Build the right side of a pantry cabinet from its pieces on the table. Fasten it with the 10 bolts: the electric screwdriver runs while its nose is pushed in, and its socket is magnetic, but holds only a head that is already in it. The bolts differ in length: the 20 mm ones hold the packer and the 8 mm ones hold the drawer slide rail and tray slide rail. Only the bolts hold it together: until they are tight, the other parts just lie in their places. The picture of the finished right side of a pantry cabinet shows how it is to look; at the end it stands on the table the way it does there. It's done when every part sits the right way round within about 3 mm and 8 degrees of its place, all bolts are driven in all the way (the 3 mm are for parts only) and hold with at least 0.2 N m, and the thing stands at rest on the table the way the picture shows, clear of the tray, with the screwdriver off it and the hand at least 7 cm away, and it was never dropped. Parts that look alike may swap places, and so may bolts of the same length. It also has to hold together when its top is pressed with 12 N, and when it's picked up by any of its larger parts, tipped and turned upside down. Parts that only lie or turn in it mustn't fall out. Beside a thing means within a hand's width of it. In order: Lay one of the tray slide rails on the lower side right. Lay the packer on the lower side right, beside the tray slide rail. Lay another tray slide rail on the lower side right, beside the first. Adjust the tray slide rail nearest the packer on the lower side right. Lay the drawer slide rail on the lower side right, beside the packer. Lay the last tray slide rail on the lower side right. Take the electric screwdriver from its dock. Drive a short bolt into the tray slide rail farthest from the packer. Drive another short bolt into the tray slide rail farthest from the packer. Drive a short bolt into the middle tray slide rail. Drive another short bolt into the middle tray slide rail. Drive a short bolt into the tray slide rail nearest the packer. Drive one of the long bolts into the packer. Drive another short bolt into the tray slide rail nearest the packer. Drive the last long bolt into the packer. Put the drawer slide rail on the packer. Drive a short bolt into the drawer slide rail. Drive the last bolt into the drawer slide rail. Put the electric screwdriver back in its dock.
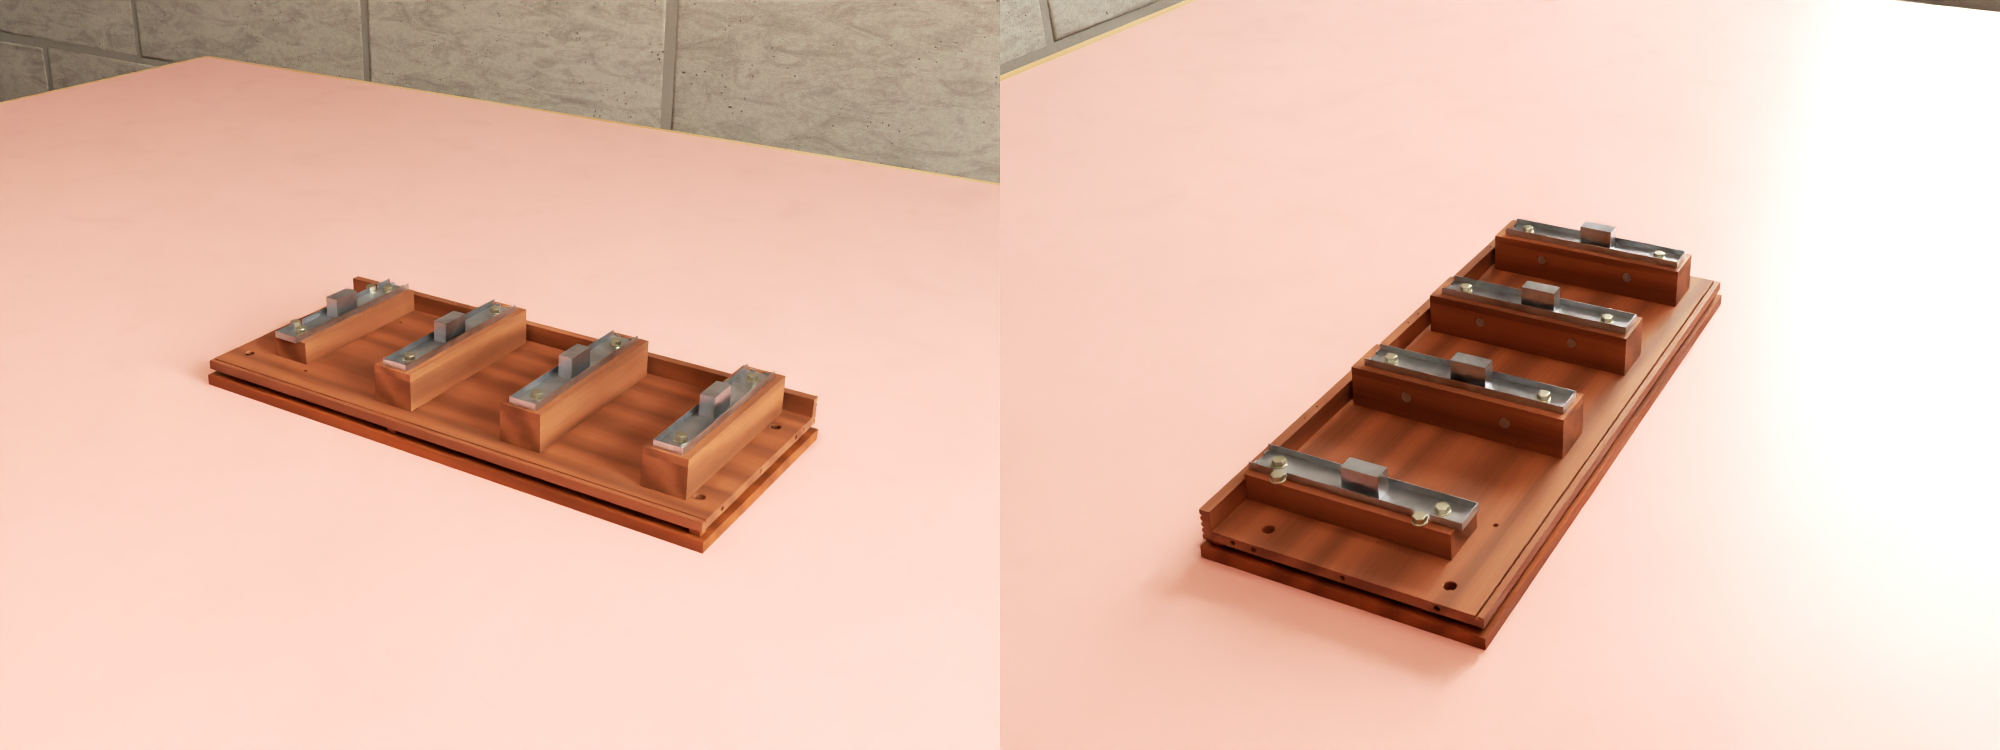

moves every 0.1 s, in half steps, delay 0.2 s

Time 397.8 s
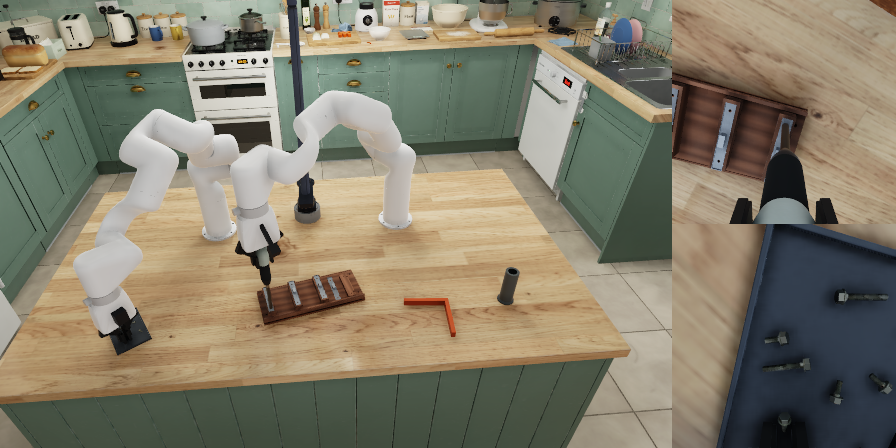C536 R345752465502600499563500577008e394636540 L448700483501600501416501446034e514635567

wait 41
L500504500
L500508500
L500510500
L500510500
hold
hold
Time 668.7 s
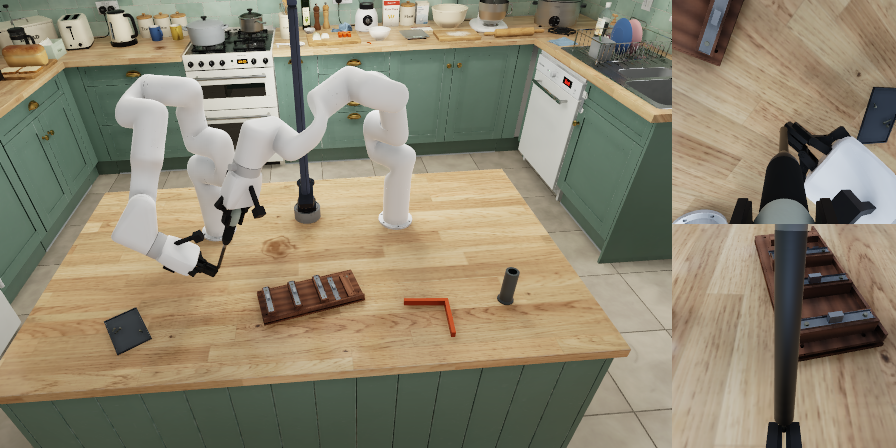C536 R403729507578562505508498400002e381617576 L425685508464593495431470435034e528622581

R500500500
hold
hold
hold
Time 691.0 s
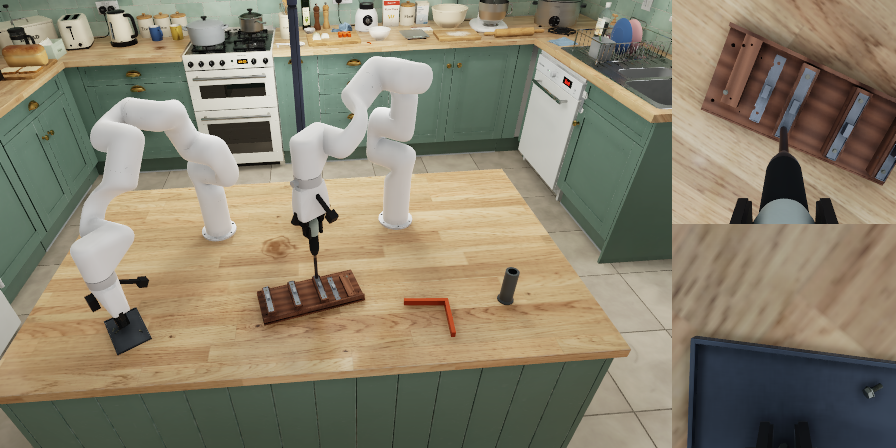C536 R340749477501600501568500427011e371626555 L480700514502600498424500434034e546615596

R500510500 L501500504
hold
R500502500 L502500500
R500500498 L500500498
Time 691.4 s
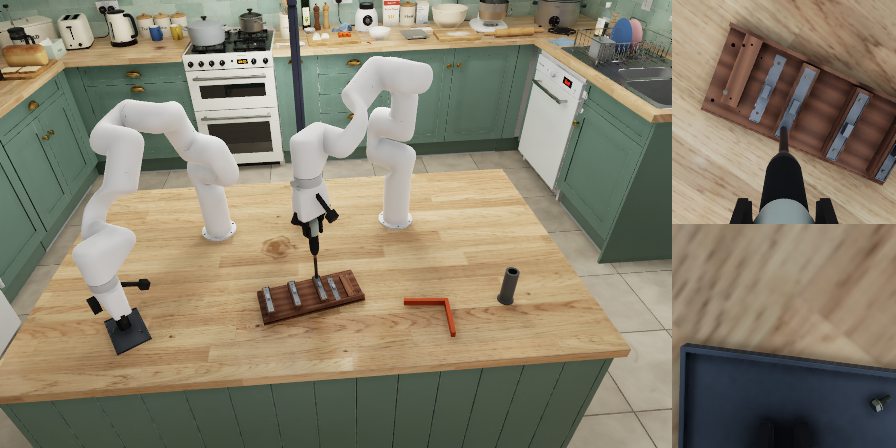C536 R340752477501600501568500427011e370627553 L480700515501600497424499434034e546615597

R500502500
hold
hold
hold
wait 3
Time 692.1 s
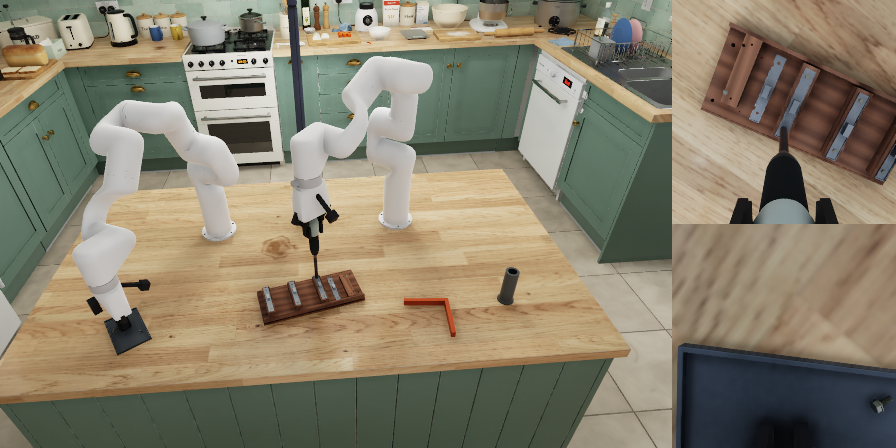C536 R340752477501600501568500427011e370627553 L480700514501600498424500434034e546615596

hold
hold
hold
hold
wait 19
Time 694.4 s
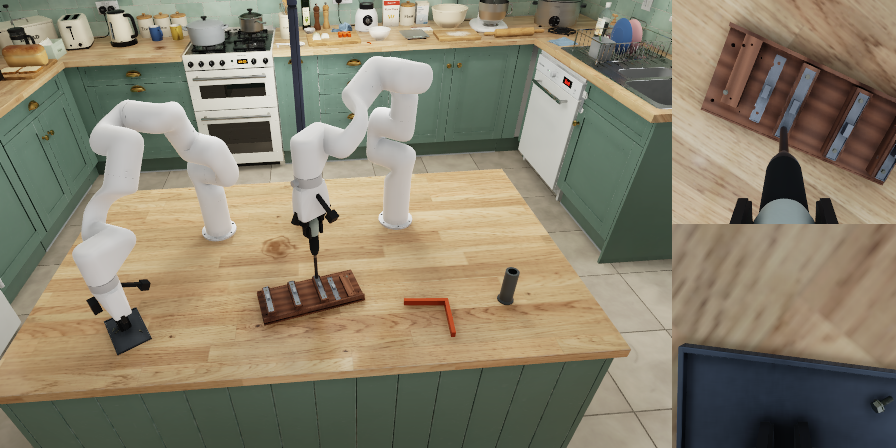C536 R340752477501600501568500427011e370627553 L480700514501600498424500434034e546615596

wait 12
L500502500
L500506500
L500508500
hold
L502508500
hold
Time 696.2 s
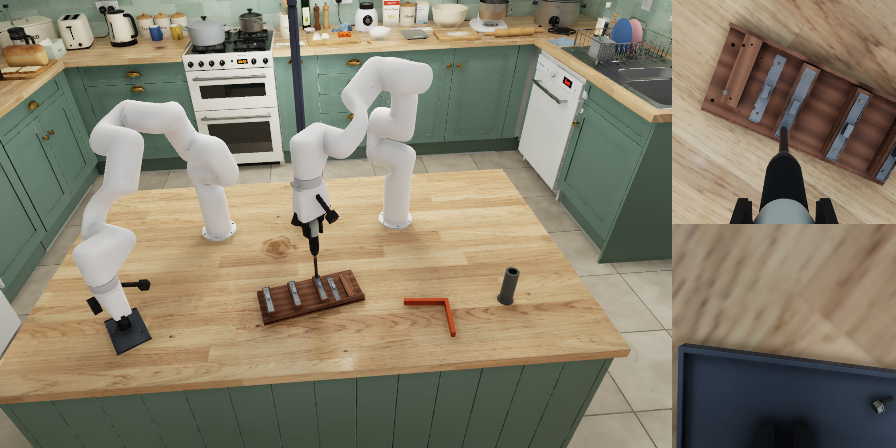C536 R340752477501600501568500427011e370627553 L480700514502600498424500434034e546615596

hold
hold
hold
L500508502
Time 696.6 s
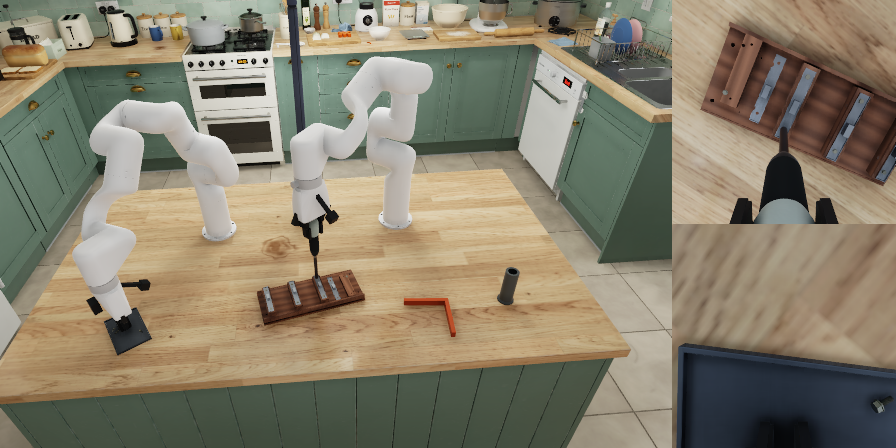C536 R340752477501600501568500427011e370627553 L480701514501600498424500434034e546615596

hold
L500510500
hold
hold
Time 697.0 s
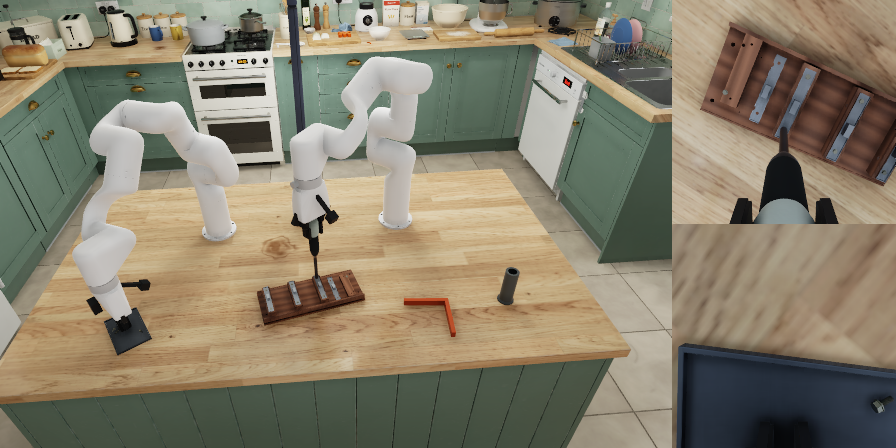C536 R340752477501600501568500427011e370627553 L480701514502600498424500434034e545615596

L502508502
L502510502
hold
hold
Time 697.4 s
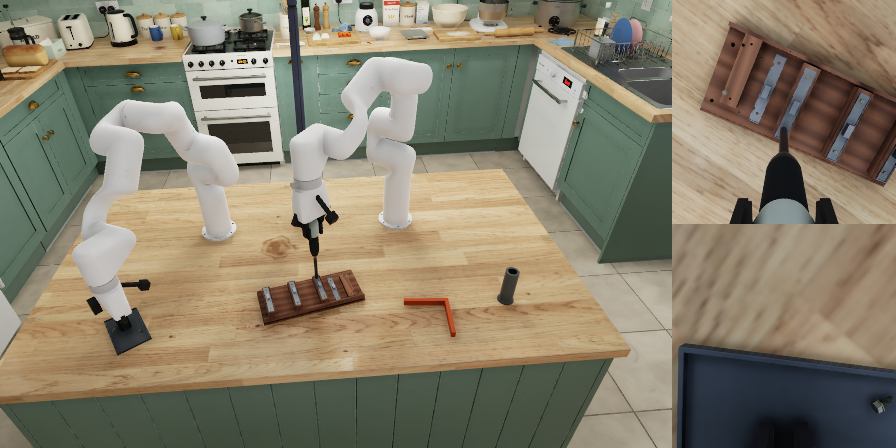C536 R340752477501600501568500427011e370627553 L480701514502600498425500434034e545615596

hold
L502510500
R500500500500500500495
R500500500500500500495
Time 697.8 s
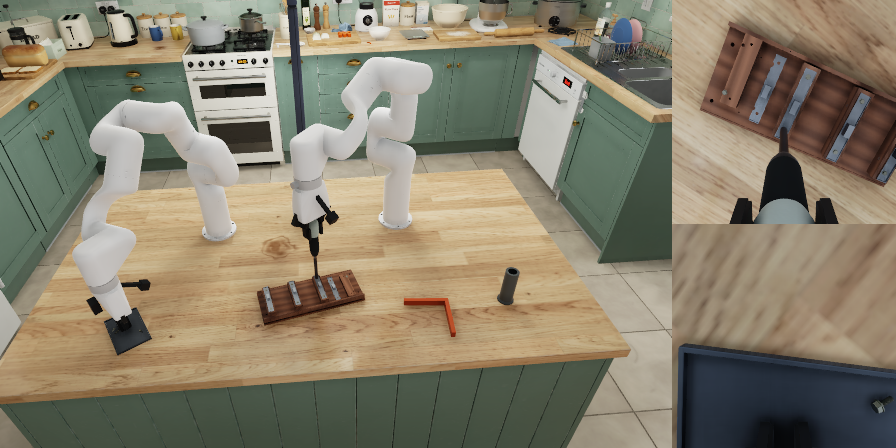C536 R340752477501600501568500427011e370627553 L480701514502600498424500434034e545615596

R500500500500500500495
R500500498500500500492 L502510502
hold
hold
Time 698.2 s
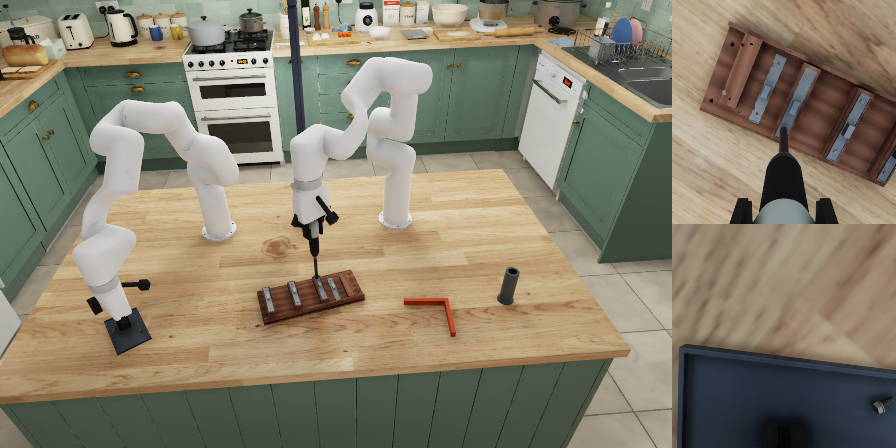C536 R340752477501600501568500427006e370627553 L480701514502600498425500434034e545615596

R500500500
L500510500
hold
hold
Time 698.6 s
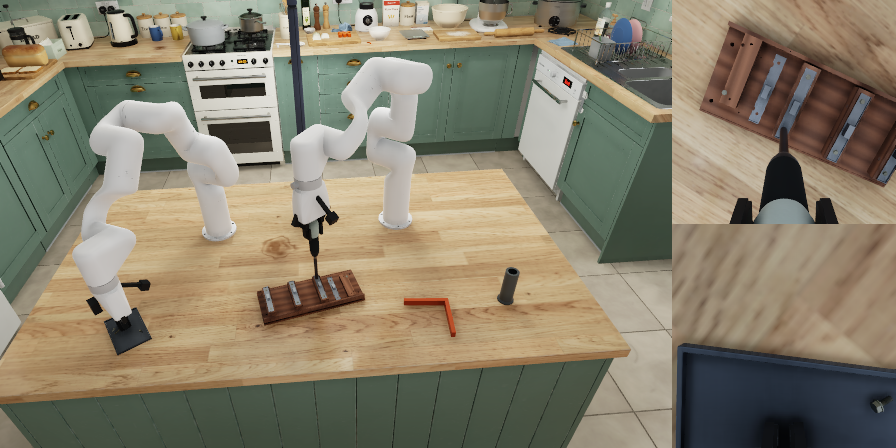C536 R340752477501600501568500427006e370627553 L480702514502600498424500434034e545615596

L502510502
hold
hold
hold
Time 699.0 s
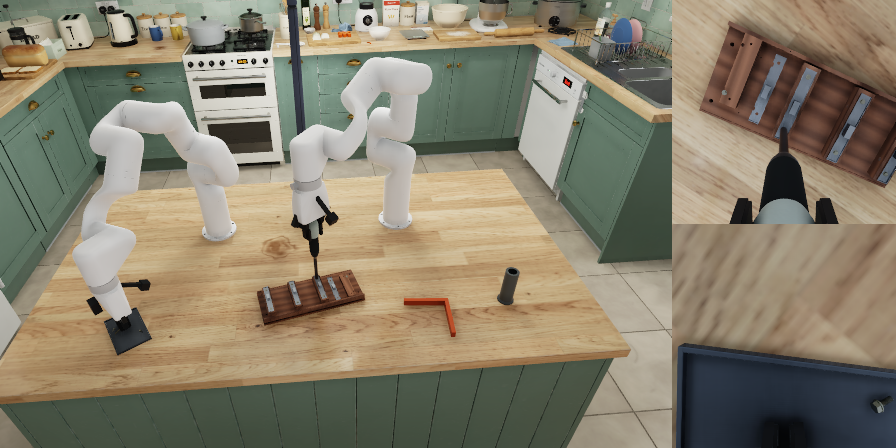C536 R340752477501600501568500427006e370627553 L480702514502600498425500434034e545615596

hold
hold
hold
L502510502
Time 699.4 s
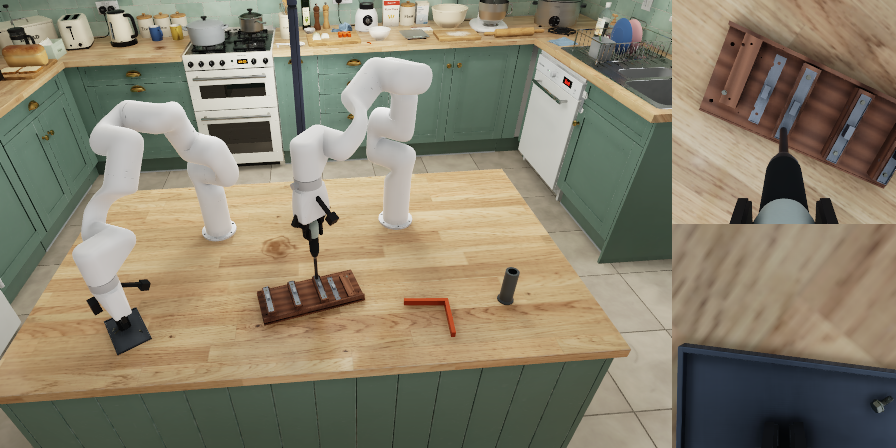C536 R340752477501600501568500427006e370627553 L480702514502600498425500434034e545615596

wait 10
R500498500
R500488500
R502480500500502500500
R506478499500510500500
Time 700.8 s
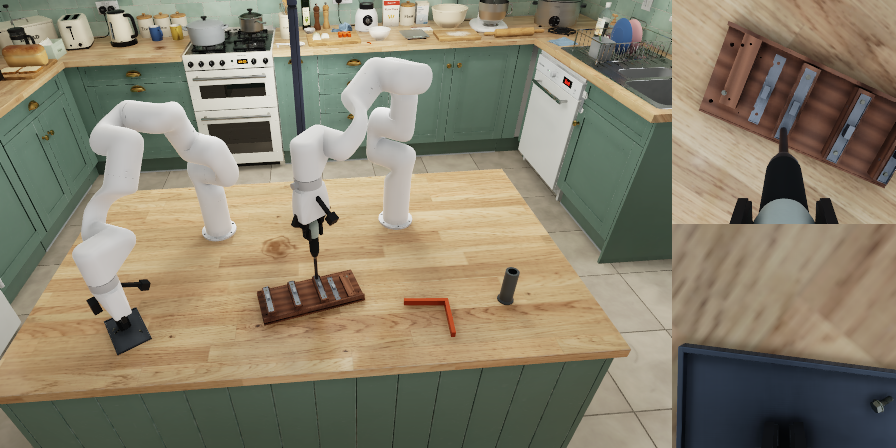C536 R340752477501600501568500427006e370627553 L480702514502600498425500434034e545615596

R512486500500518500500
R517492496500528500500
R519496494500534500500
R523504495502534500500
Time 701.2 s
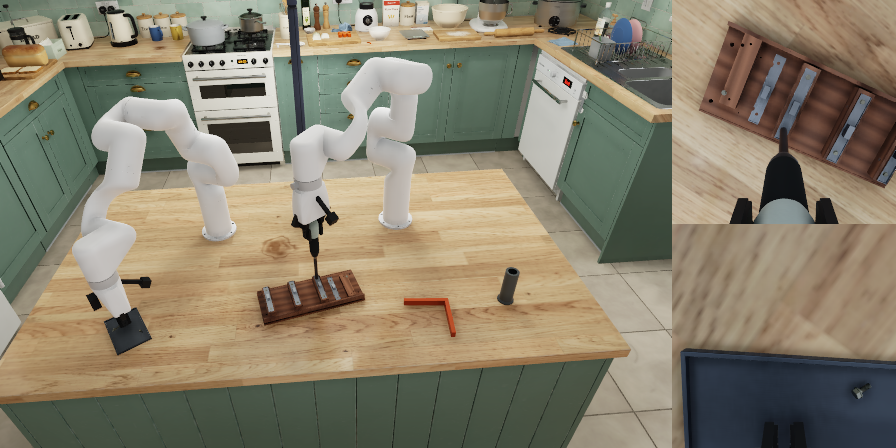C536 R342748476501600500559500419006e372626555 L480702514502600498425500434034e545615596

R517508496500530500500
R513514496500520500500
R506518497500512500500
R504518497
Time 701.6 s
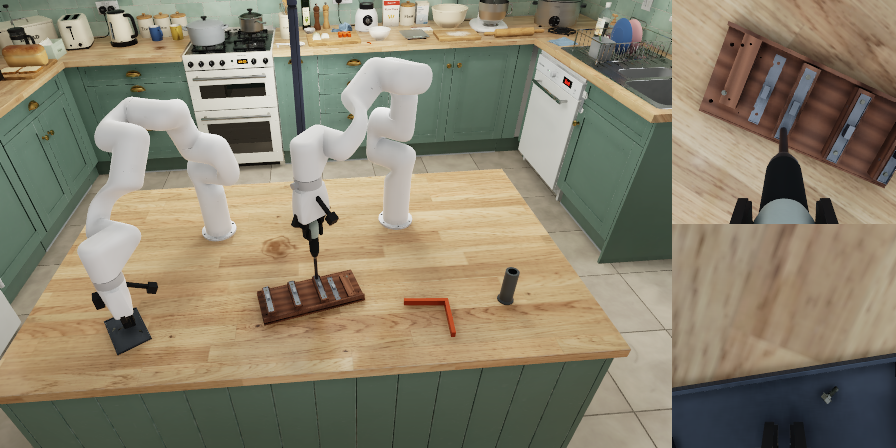C536 R346749476501600501541500409006e374626554 L480702514502600498425500434034e545615596

R502512498
hold
R500502500500500500515
R500500500500500500507
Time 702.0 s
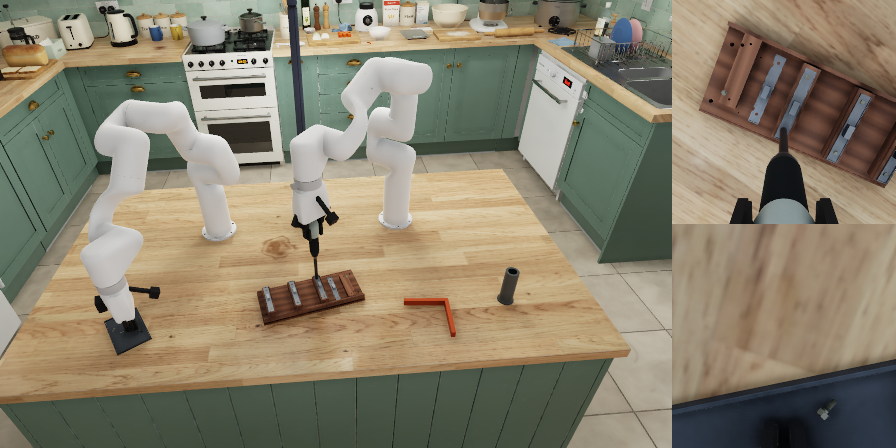C536 R346752475501600501539500408006e373627553 L480702514502600498425500434034e545615596

hold
hold
R500500500
hold
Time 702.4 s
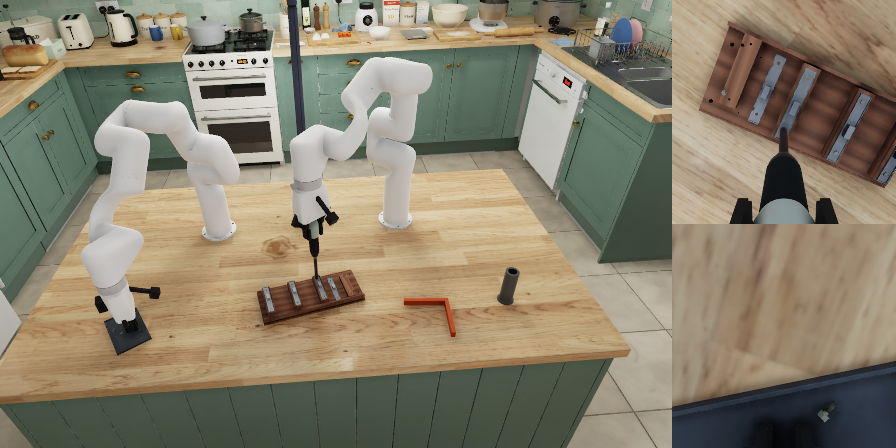C536 R346752475501600501539500408013e373627553 L480702514502600498425500434034e545615596

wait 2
R500498500500500500496
R498490500
R496484500500498500500
R490484497500494500500
R489492495500486502500
